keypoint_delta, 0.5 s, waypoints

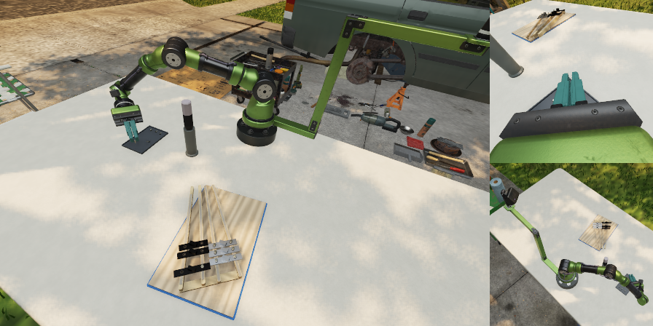R -359 513 632, 43 38 -82, -88 -2 -47, 6. Camera 562, 6 69 72, 100 -8 0

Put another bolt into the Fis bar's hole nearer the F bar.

R571429403477560528490554530
